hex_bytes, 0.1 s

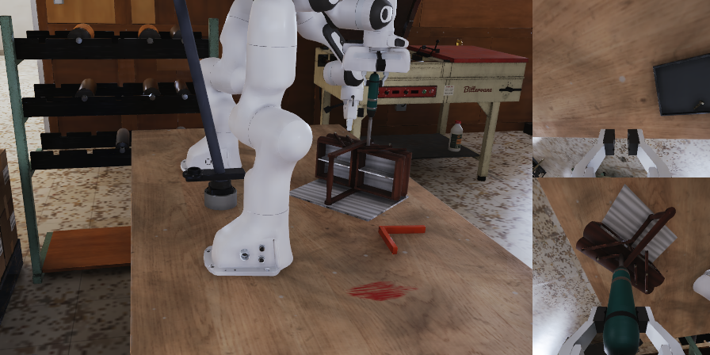R 340 304 1710, 0 100 0, -100 0 4, 30. L 350 574 2182, -4 97 -25, 8 25 97, 14. Camera 674, 1 34 94, 100 -3 0

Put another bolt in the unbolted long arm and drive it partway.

801800800800800800FEE83091583374581E8E3D46
